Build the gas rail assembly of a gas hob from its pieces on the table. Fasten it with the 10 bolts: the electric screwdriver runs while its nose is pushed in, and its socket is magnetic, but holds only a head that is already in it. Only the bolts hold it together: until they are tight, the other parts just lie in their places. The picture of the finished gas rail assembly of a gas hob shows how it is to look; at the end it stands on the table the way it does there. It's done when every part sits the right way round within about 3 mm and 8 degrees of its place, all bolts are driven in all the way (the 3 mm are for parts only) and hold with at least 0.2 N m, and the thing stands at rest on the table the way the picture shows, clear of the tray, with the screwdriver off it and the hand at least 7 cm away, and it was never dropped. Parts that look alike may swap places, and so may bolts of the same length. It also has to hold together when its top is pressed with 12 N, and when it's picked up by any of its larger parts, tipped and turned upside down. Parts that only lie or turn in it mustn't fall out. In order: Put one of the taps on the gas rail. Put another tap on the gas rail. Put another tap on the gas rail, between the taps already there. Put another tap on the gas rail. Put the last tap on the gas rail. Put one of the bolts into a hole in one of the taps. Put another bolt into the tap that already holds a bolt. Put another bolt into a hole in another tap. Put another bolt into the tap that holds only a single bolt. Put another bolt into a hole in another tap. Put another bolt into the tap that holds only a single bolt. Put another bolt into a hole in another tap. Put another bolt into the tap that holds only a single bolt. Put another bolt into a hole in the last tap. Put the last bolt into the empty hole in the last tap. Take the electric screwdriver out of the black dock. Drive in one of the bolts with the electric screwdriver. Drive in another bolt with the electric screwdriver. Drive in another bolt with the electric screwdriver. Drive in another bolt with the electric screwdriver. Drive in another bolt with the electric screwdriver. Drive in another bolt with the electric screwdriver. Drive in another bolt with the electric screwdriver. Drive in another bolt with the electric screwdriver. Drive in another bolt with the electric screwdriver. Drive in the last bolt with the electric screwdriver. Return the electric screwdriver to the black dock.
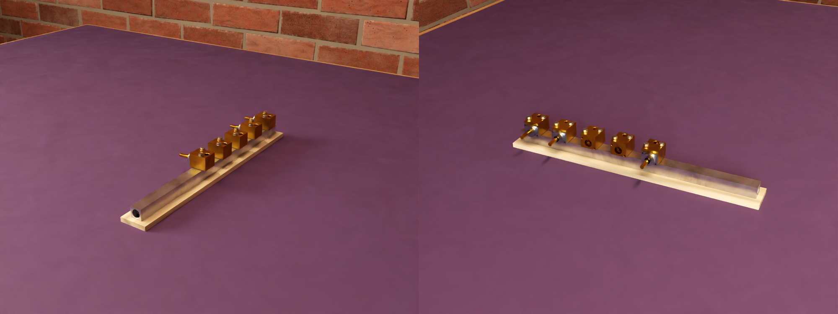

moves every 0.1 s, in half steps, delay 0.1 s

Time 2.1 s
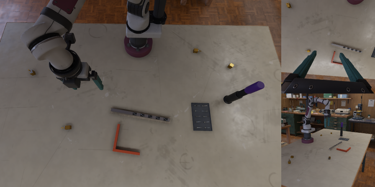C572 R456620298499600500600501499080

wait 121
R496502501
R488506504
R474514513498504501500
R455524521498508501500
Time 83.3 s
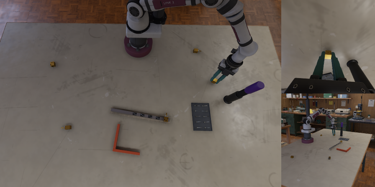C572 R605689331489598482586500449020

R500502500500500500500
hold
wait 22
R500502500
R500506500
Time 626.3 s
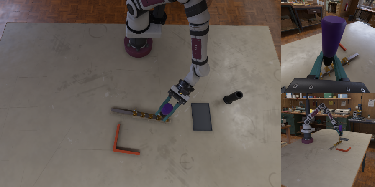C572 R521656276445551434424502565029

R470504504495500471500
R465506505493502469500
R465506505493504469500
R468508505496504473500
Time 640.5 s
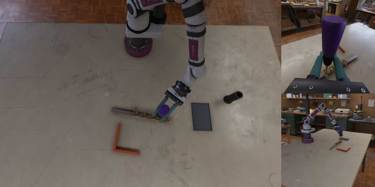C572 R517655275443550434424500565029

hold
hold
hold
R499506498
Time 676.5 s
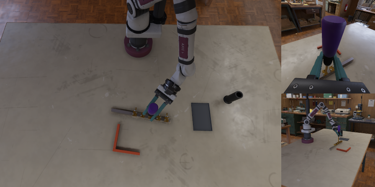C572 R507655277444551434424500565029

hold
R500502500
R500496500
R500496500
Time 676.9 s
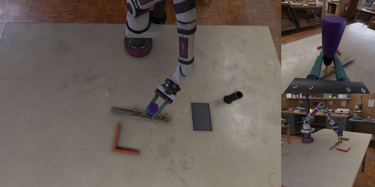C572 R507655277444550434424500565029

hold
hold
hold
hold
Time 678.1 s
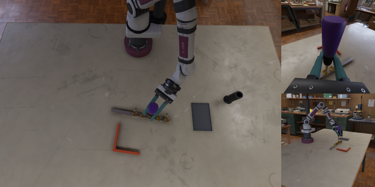C572 R507654277444550434424500565029

hold
hold
hold
R500502500
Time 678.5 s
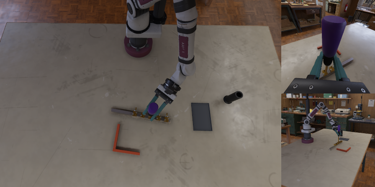C572 R507654277444550434424500565029

R500506500
R499508498
R499508498
hold
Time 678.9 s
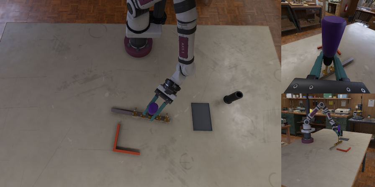C572 R507655277444550434424500565029

hold
hold
hold
hold
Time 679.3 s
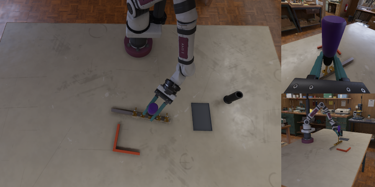C572 R507655277444551434424500565029

R500506500
hold
hold
hold
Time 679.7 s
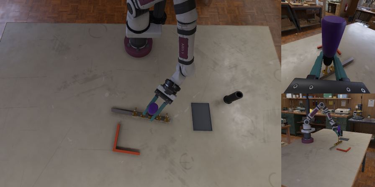C572 R507655277444550434424500565029

hold
hold
hold
R499506498
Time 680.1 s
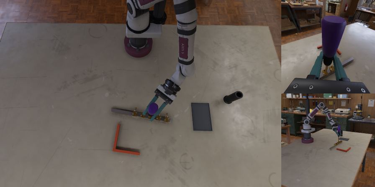C572 R507655277444550434424500565029

hold
hold
hold
hold
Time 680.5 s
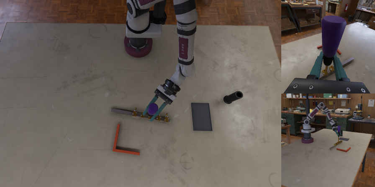C572 R507655277444551434424500565029

hold
hold
hold
hold
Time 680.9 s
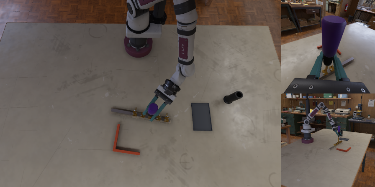C572 R507655277444551434424500565029

hold
R498506501
hold
hold
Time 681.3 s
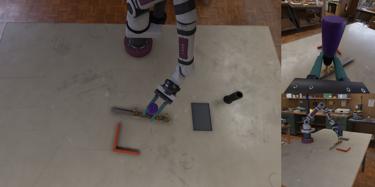C572 R507656277444550434424500565029

R499504498
hold
hold
R500506500
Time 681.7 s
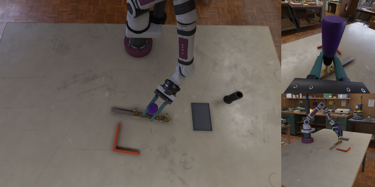C572 R507656277444551434424500565029

hold
hold
hold
hold
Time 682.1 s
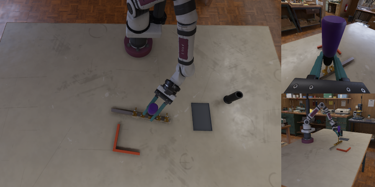C572 R507656277444550434424500565029

hold
hold
R499506498
hold
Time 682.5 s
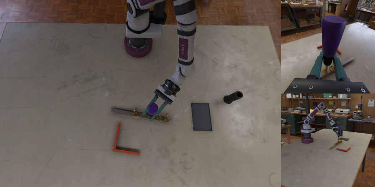C572 R507656277444550434424500565029

hold
hold
hold
hold
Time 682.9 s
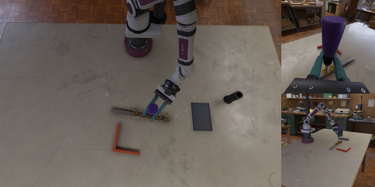C572 R507656276444551434424500565029

hold
R498504501
hold
hold
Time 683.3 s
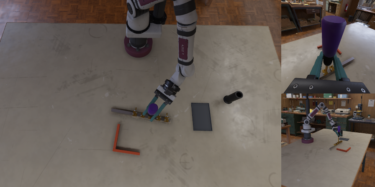C572 R507656276444550434424500565029

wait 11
R496500501499500496500
R491494502500500490500
R481498502498500481500
R473504504495500471500
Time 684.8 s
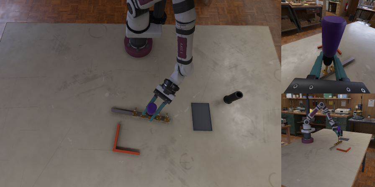C572 R507655277446552434424503564029

R467506506495502468500
R465508505495502468500
R467508506496504473500
R472508507496504480500
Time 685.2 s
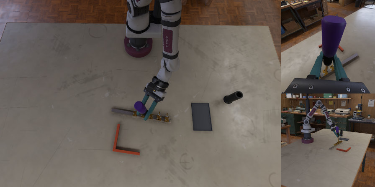C572 R501657278461561431427525563029

R481502505498502488500
R491496502
R498492501
R504486502499500506500
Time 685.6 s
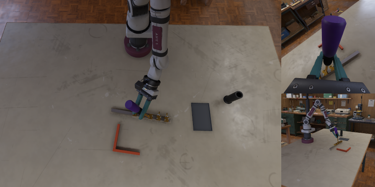C572 R497658278467564430430533564029

R511478501499498521500
R517470499500498538500
R519474498506500546500
R516484497512502547500
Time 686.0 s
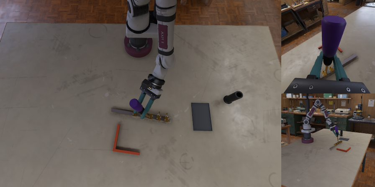C572 R499654279458558430426522563029

R509494498509502531500
R500498500504502515500
R497498500501500504500
hold
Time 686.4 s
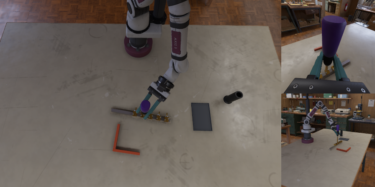C572 R500651278444551434424500565029

hold
hold
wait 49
R503500503
R509502511
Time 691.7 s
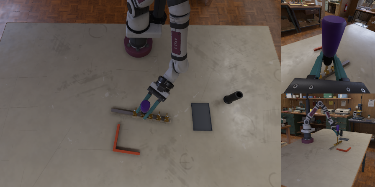C572 R500651278444551434424500565029

R510502512
R506504508
R501504502
hold
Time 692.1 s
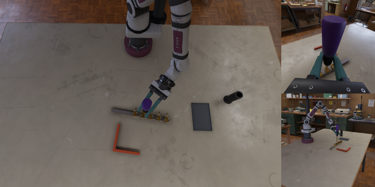C572 R502652280444551434424500565029

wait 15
R502500499
R502502499
R500502500
R500502500
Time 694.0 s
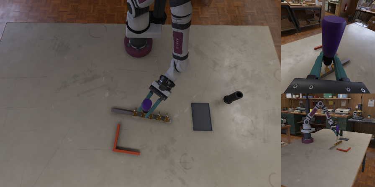C572 R502653280444551434424500565029

R500504500
R500504500
R500506500
R500508500
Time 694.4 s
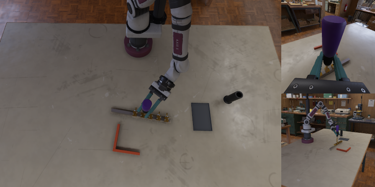C572 R502654280444551434424500565029

hold
hold
hold
R499506498
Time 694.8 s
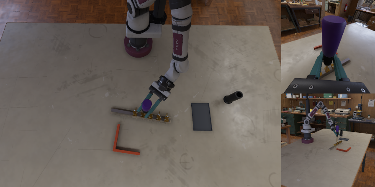C572 R502654280444550434424500565029

hold
hold
hold
R500506500
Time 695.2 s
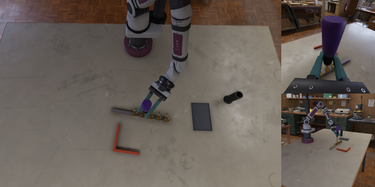C572 R502654280444551434424500565029

hold
R500502500
R500498500
R500496500
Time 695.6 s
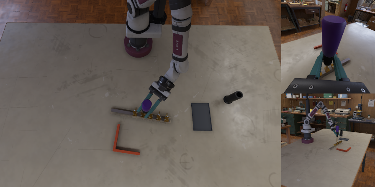C572 R502654280444551434424500565029

hold
hold
hold
hold
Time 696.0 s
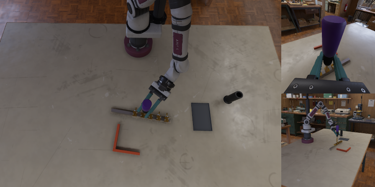C572 R502654280444551434424500565029

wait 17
R500502500
R499506498
R499508498
R499508498
hold
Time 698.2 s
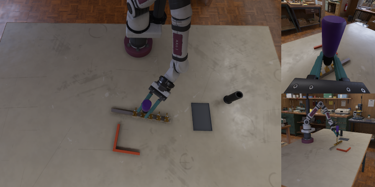C572 R502655280444551434424500565029

R499506498
hold
hold
hold
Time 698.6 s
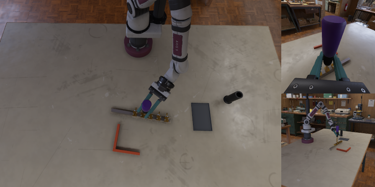C572 R502655280444551434424500565029

hold
hold
hold
hold
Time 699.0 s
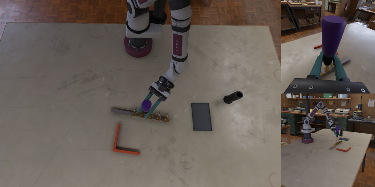C572 R502655280444551434424500565029

hold
hold
R500506500
hold
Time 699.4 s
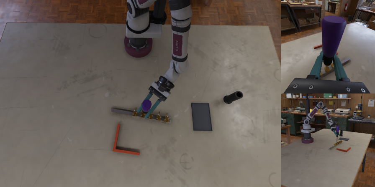C572 R502655280444551434424500565029

hold
hold
hold
hold
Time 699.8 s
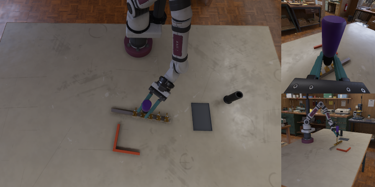C572 R502655280444551434424500565029

hold
R499504498
hold
hold
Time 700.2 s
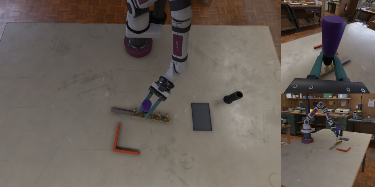C572 R502655280444551434424500565029

R499504498
hold
hold
R497506500
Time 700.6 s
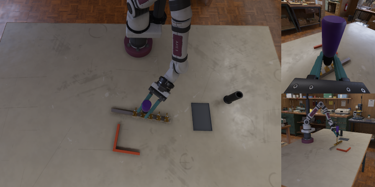C572 R502656280444551434424500565029

hold
R500504500
R500504500
hold
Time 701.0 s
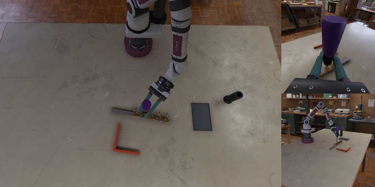C572 R502656280444551434424500565029

hold
R499504498
hold
hold
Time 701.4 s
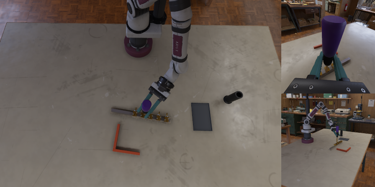C572 R502656280444551434424500565029

hold
R499506498
hold
hold
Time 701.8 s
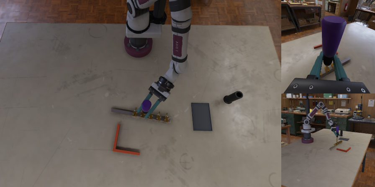C572 R502656280444551434424500565029

hold
R500504500
hold
hold
